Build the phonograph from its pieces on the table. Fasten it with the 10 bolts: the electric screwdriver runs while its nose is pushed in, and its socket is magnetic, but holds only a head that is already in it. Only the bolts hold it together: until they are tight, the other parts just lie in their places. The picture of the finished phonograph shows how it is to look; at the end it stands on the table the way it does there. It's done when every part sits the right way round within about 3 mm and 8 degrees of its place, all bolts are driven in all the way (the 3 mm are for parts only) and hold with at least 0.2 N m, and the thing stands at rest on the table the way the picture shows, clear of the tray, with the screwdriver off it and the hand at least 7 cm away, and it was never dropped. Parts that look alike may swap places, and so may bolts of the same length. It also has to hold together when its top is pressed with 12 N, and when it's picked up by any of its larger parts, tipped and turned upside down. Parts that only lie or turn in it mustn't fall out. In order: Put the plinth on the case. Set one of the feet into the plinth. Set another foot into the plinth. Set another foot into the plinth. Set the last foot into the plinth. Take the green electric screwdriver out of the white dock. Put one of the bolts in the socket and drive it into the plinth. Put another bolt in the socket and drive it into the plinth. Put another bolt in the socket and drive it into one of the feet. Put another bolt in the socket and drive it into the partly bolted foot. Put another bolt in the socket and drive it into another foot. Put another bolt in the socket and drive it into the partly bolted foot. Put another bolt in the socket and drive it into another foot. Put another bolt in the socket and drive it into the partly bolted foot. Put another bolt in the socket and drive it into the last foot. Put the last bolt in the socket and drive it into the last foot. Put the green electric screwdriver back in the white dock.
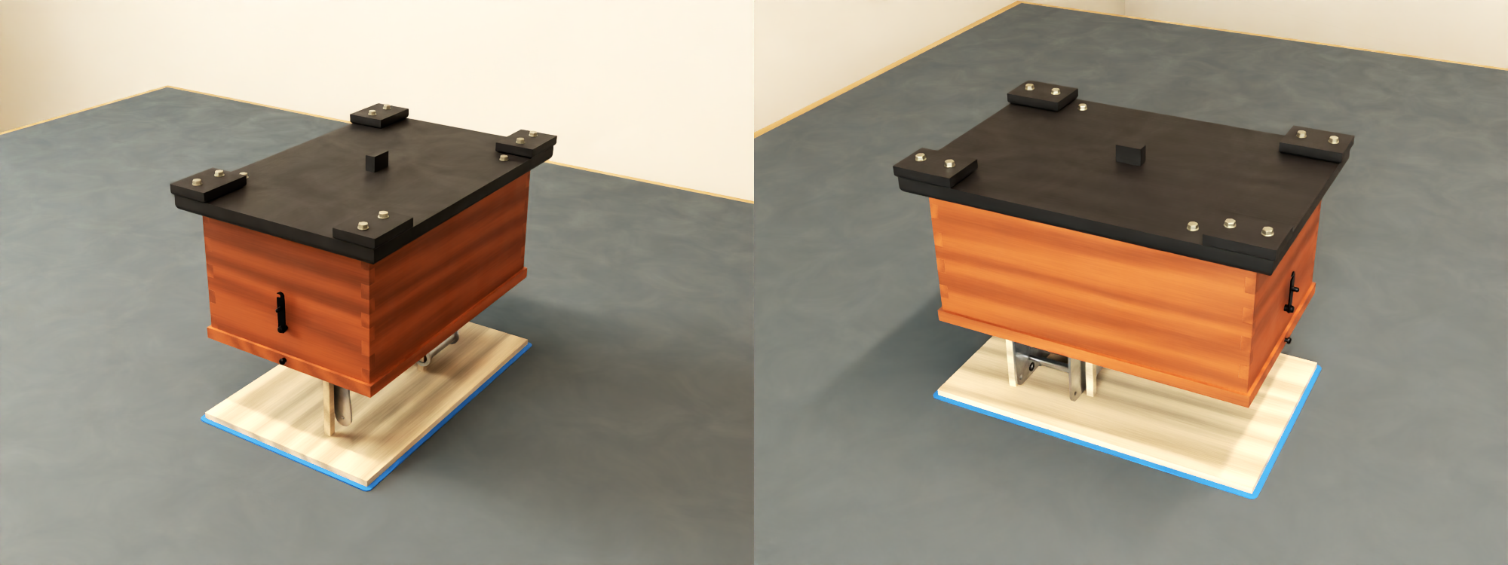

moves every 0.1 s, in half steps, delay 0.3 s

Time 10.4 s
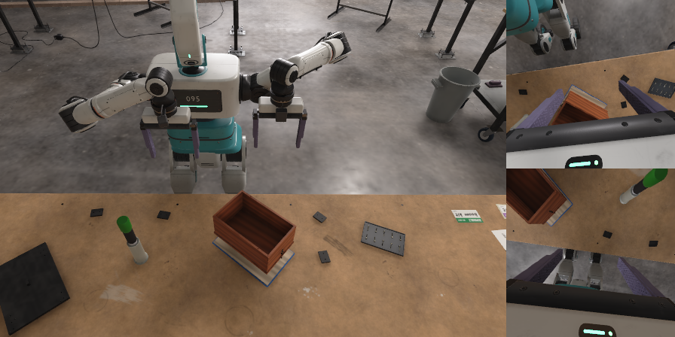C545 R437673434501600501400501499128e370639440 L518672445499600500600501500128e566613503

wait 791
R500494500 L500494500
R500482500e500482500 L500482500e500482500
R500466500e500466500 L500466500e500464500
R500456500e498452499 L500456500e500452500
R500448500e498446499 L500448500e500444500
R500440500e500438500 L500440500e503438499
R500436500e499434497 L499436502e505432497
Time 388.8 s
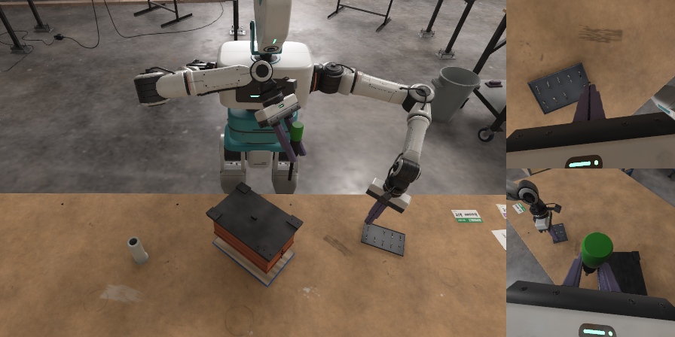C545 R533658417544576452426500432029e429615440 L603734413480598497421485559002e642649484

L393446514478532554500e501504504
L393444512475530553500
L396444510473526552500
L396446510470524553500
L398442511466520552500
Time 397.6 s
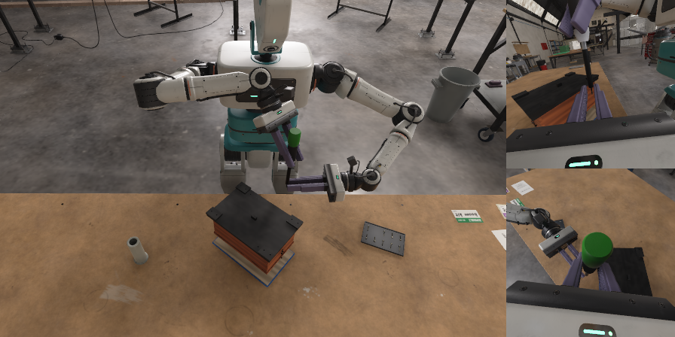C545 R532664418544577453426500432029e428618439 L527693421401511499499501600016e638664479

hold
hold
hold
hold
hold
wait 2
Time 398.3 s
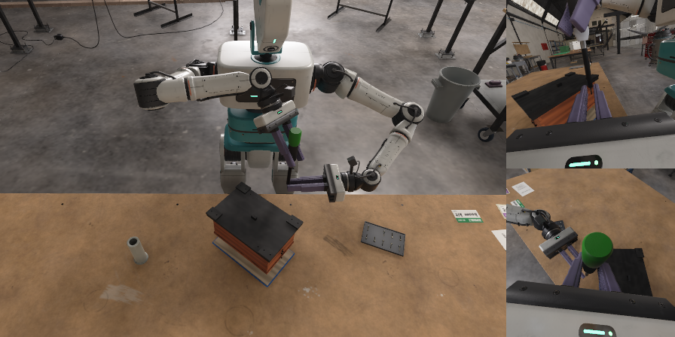C545 R532664418544576452426500432029e429618439 L527694421401510498499501600015e638665479

hold
hold
hold
hold
hold
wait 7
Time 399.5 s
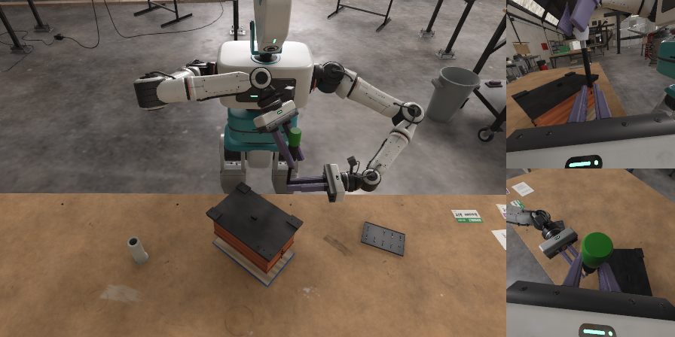C545 R532664418544576452426500432029e429618439 L527694421401511498499501600015e638665479

hold
hold
hold
hold
hold
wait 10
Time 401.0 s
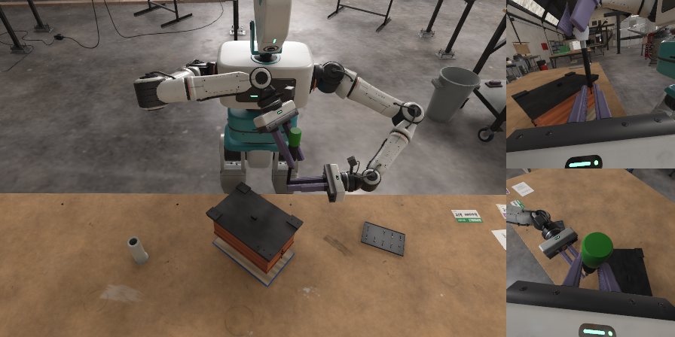C545 R532664418544576452426500432029e429618439 L527694421401511498499501600015e638665479

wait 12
R499496502 L502500501
L506502500
R496494501 L517502499
R490488497500502500500 L530504499503500499500
R478482495500506500500 L542508495506498494500
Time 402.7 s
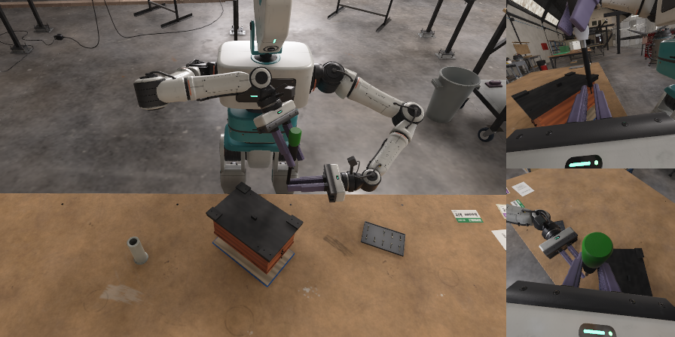C545 R532663418544576452426500432029e429617439 L528694421401511499499501600015e638665479

R459478495500510500500 L556516491511496485500
R437480492500514500500 L568528486519494475500
R416482488500518500500 L575540482529490463500
R406486484500520500500 L582548480536486455500
R411490484500520500500 L585550479537484451500
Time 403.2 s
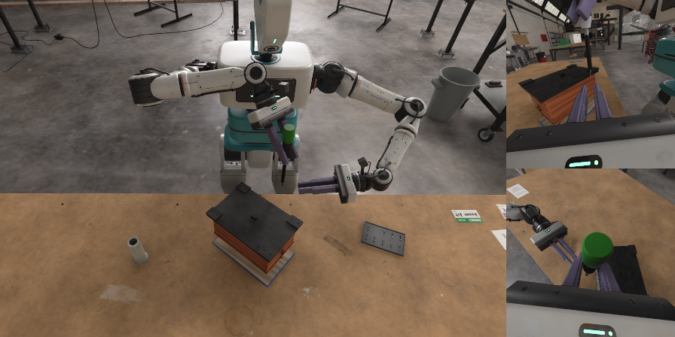C545 R526660417541576450423500436029e425616441 L539697419402519497496495600015e640662483

R427498487500518500500 L587552478537480449500e502468494
R447512489502514501500 L589554478536478448500
R466522493501508503500 L589554478533474450500
R484528497499504502500 L589552478531470449500
R494526500 L591548479527468448494
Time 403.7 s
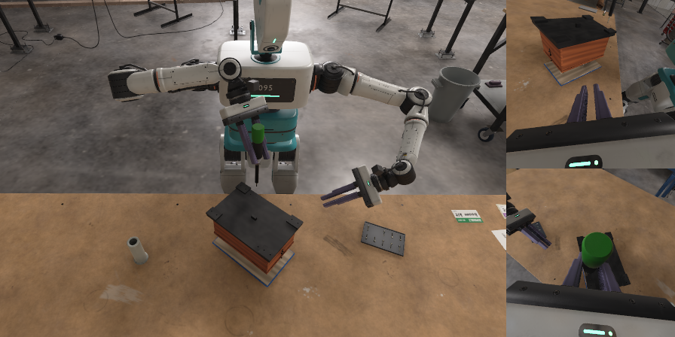C545 R504658413533576444413501450029e408618448 L562710414419559497473468591015e642653485

R498518499 L593546478523466449500
R500510500 L593546478518462449500
L595548478515460448500e491486476
L593548480512460449500
L586544481509464452500
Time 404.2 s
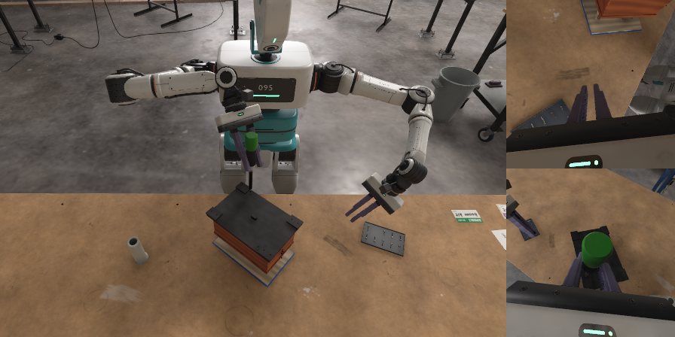C545 R500664412531576443412500453029e405621449 L587724408455589498434469568015e641649481

L570544485506470462500
L547540490504478474500
L529536495503488484500
L513526498501496492500
L502516501
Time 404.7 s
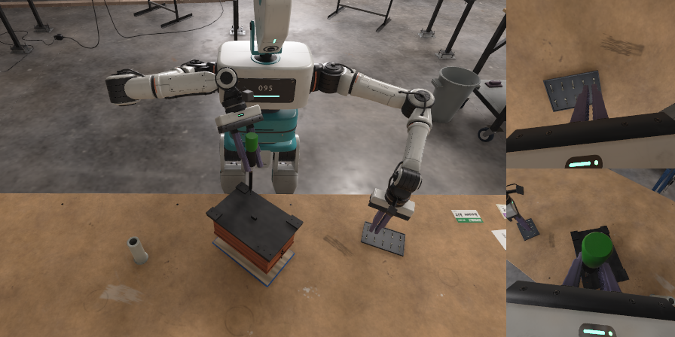C545 R500664412531576443412500453029e405622449 L610736404495600499408496539007e638648474

hold
L500500500500500500500
hold
hold
hold
hold
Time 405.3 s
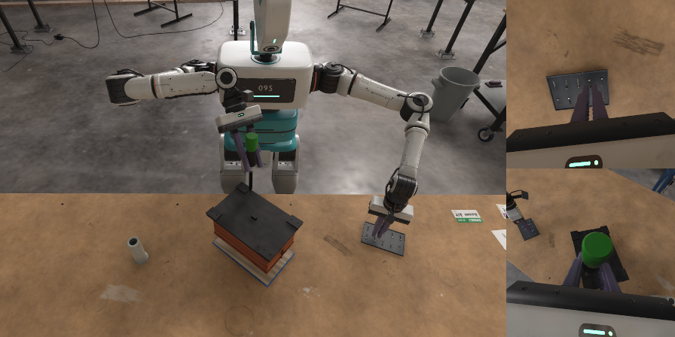C545 R500664412531576443412500453029e405622449 L612741403500600500407500536007e636649471

hold
hold
hold
hold
hold
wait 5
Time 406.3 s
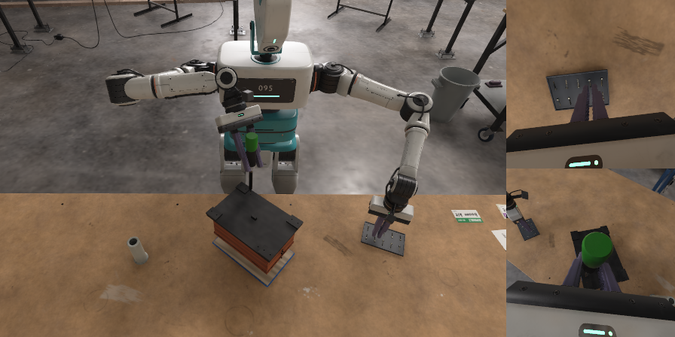C545 R500664412531576443412500453029e405622449 L612741403500600500407500536007e636649471

hold
hold
hold
hold
hold
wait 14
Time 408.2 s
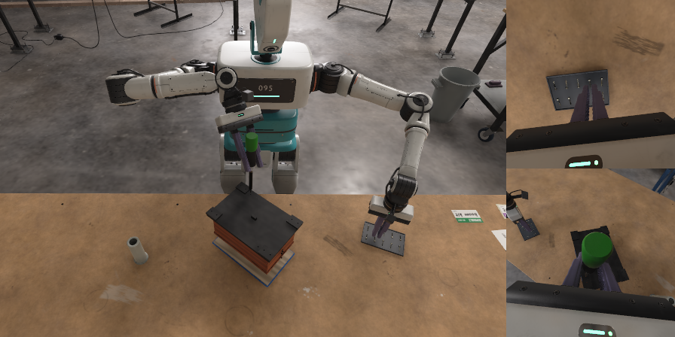C545 R500664412531576443412500453029e405622449 L612741403500600500407500536007e636649471

hold
hold
hold
hold
hold
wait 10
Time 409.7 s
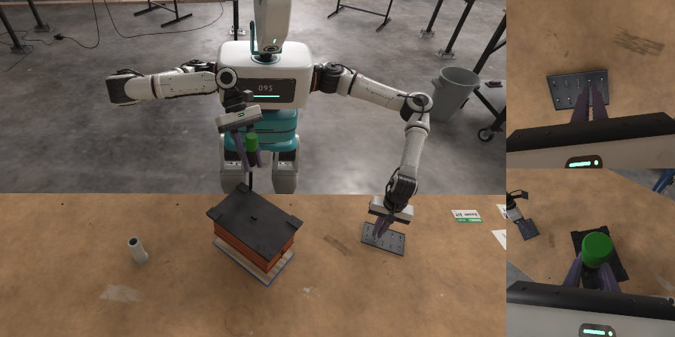C545 R500664412531576443412500453029e405622449 L612741403500600500407500536007e636649471

hold
hold
hold
hold
hold
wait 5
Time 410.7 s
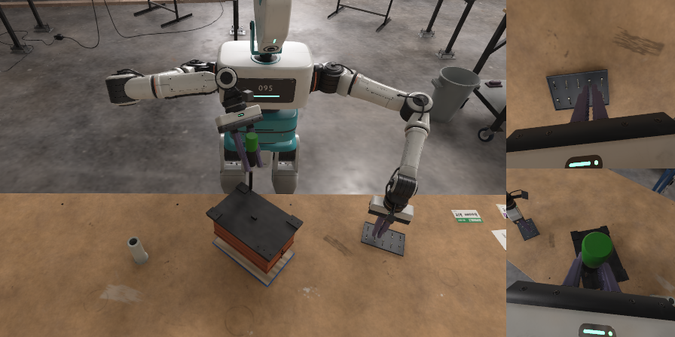C545 R500664412531576443412500453029e405622449 L612741403500600500407500536007e636649471

hold
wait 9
R499500502 L500504500500498500500
R499502502 L498510499500494500500
R501506503 L498516499500492500500
R503510503 L500520500500490500500
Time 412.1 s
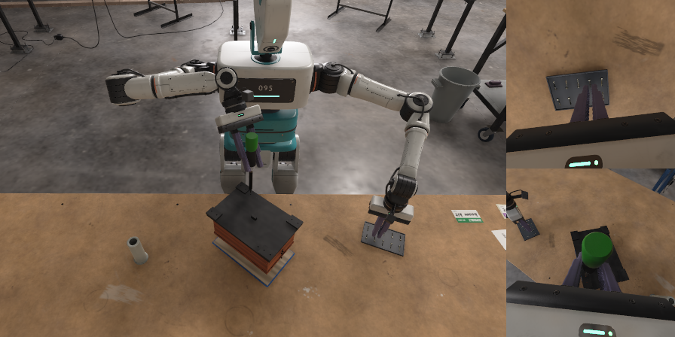C545 R500664412531576443412500453029e405622449 L612741403500600500407500536007e636649471

R503510505 L500520500500492500500
R501508504 L500516500
R499506502 L500510500500500500493
R500504500
R500504500e499496504 L500508500500500500500
